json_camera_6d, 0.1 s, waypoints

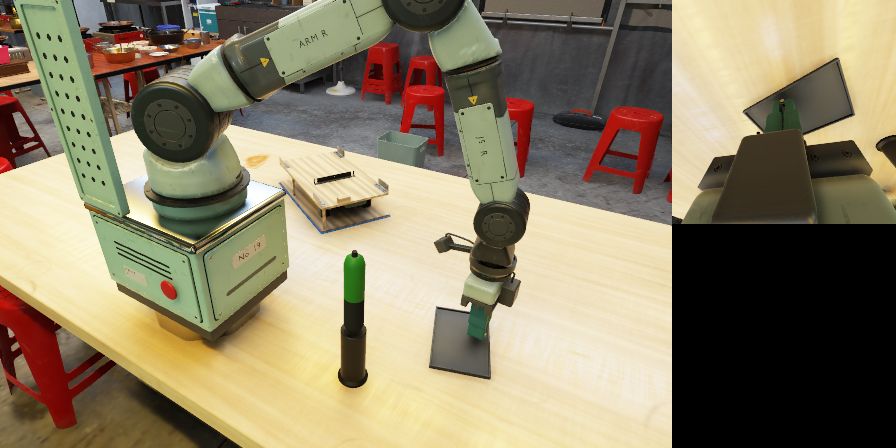R 244 178 774, 1 86 52, -58 43 -70, 6. Camera 579, -1 -86 -51
{"arm": {"position": [0.244, 0.178, 0.774], "rotation": [0.817, 0.293, -0.496, -0.576, 0.426, -0.698], "gripper": 0.006}}

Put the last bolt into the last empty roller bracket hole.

{"arm": {"position": [0.242, 0.176, 0.777], "rotation": [0.607, 0.407, -0.683, -0.795, 0.319, -0.516], "gripper": 0.000}}
